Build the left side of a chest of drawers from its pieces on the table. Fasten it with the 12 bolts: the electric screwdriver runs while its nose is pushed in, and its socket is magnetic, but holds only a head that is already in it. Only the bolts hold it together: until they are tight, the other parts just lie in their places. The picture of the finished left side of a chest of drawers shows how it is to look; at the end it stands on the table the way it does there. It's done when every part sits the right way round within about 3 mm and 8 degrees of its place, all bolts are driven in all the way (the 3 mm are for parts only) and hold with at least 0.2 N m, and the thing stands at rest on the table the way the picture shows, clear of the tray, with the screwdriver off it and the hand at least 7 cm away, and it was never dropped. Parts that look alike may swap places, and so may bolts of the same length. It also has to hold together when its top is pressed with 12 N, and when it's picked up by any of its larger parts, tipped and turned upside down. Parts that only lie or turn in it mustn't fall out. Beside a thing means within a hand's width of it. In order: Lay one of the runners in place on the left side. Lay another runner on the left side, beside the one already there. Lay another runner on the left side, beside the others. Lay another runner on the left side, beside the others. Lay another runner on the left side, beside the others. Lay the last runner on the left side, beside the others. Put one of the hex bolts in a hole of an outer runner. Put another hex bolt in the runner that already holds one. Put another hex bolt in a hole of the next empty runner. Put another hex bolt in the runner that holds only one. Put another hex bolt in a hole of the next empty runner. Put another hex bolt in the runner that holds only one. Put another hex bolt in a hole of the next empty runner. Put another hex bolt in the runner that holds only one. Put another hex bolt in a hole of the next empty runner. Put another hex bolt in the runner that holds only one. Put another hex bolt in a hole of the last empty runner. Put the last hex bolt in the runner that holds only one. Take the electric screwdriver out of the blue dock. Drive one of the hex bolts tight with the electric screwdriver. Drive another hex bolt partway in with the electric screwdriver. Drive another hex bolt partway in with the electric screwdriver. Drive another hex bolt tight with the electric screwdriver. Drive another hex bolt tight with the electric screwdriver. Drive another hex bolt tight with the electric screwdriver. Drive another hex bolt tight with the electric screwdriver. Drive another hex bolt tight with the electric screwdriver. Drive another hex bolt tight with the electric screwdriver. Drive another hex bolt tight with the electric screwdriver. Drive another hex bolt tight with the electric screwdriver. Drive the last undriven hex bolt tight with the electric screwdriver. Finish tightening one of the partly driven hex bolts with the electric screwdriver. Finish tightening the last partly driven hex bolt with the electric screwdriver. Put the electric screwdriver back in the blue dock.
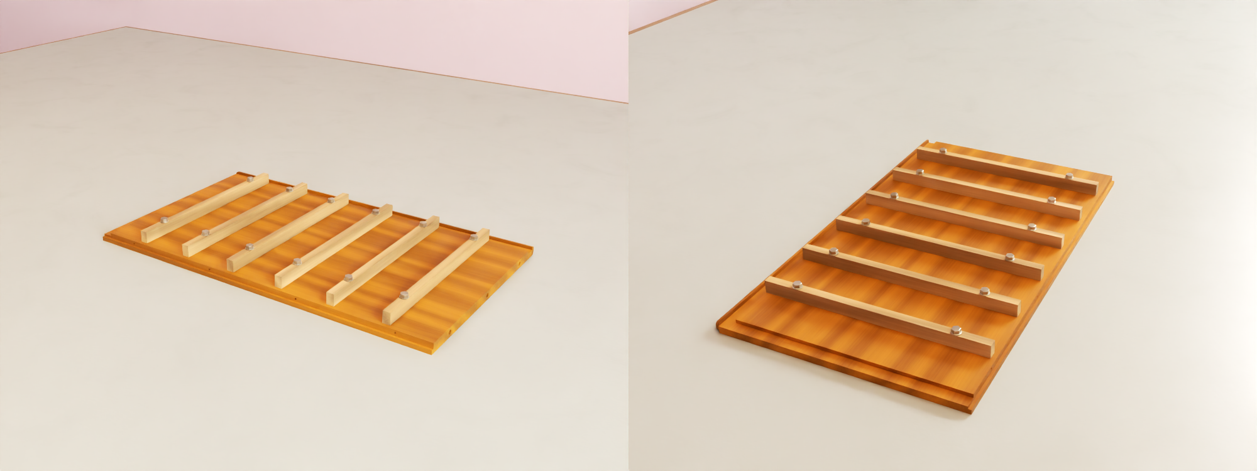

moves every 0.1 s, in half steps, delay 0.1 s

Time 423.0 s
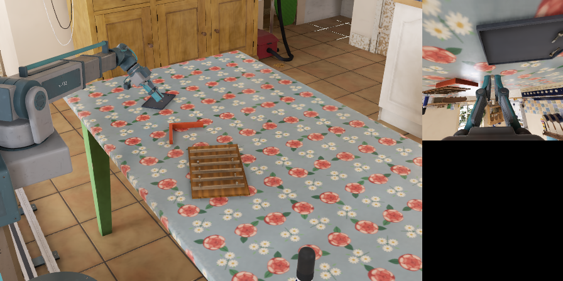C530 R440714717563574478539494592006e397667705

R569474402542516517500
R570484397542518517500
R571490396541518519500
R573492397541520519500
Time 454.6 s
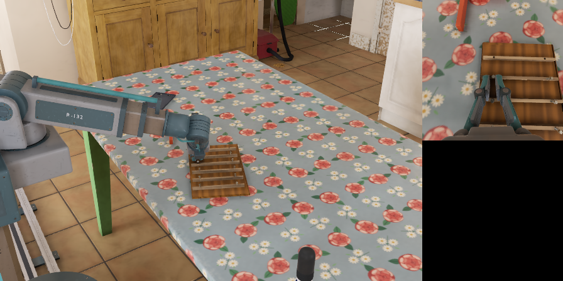C530 R482722611494579561599497514011e461670574

hold
R500496500
R501482498
R499466504
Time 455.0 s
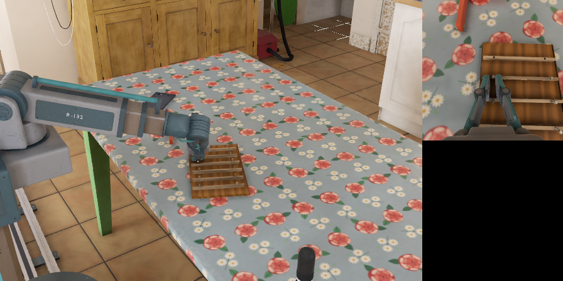C530 R482722611494579561599497514011e461670574

R496452519500496500500
R488446541497492500500
R482450571497486500500
R476462596497480500500
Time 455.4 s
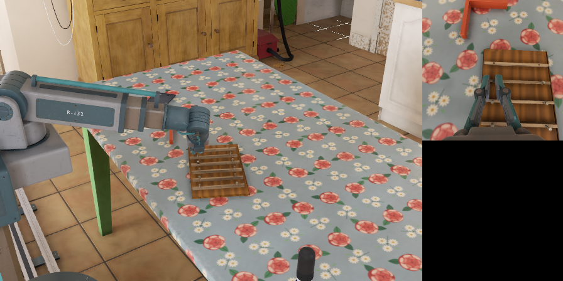C530 R481715614493580560599497516011e461665577

R471474614497476500500
R467484623496474502500
R465492627496474502500
R466498628496474502500
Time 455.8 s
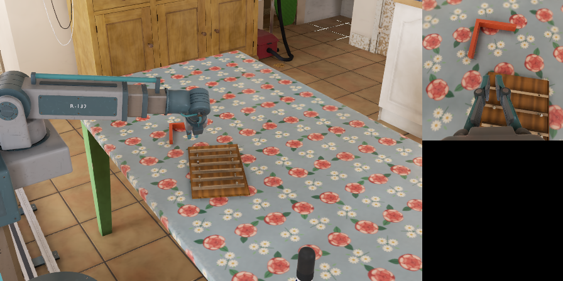C530 R477710631485581557596498528011e461660592

R469502627499472502500
R470502626499472502500
R469502627500472503500
R467500631500472503500
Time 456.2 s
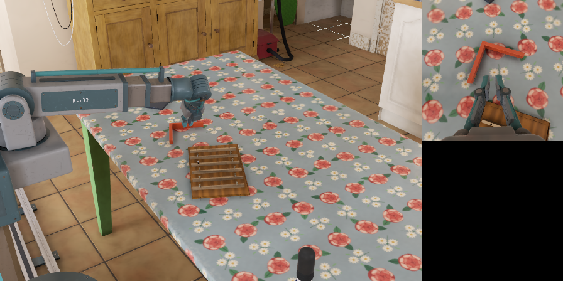C530 R472709652476582552590499543011e462659612

R468502632502472504500
R469502630502472504500
R469504630502472504500
R468502632502474504500
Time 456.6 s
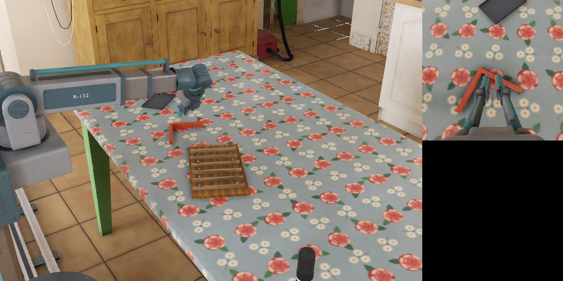C530 R466710674467582547582501557011e464660633

R468502632503474507500
R467500631503474507500
R468500629505472506500
R469498627505472506500
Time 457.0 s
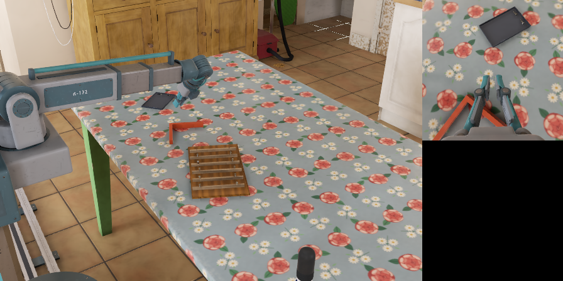C530 R461710696457580542573503569011e466661656

R469498627507474507500
R470500626507476507500
R470502619507476507500
R472504612507478507500
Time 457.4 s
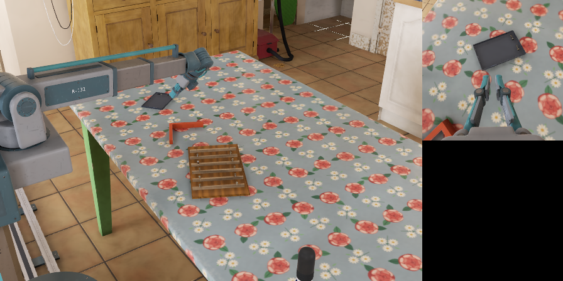C530 R456710717448577537561503579011e468663678

R475508602507480505500
R476514593507482505500
R477520584507484505500
R480526574505486506500
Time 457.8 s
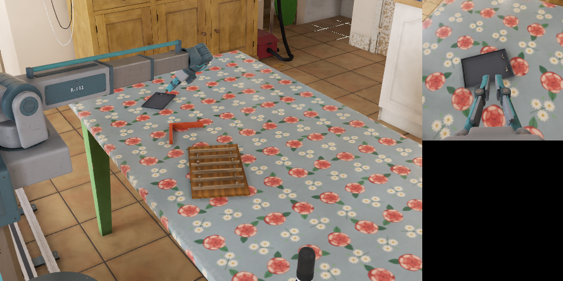C530 R451711735442574533551502586011e469666697

R482532561504488505500
R488536545505490503500
R492538529503494502500
R496538517
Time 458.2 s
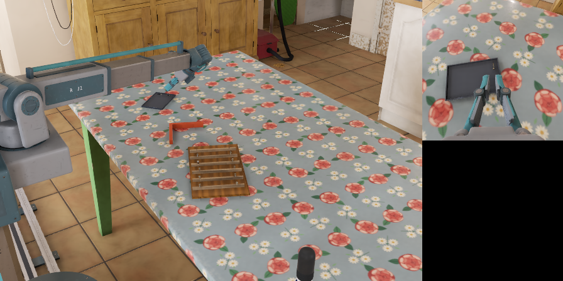C530 R448716746437572530544501590011e469671709

R497534508
R499526502
R500514497
R499506494
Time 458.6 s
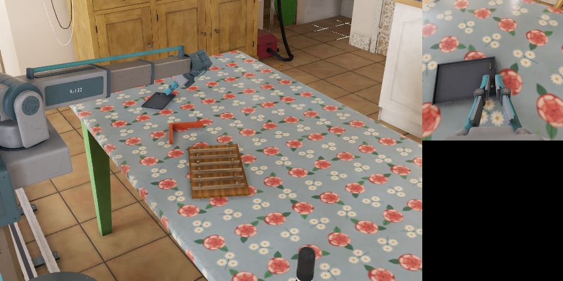C530 R447722748436571530543500590011e469677711

R499502494
R497502493
R499504494
R499504494
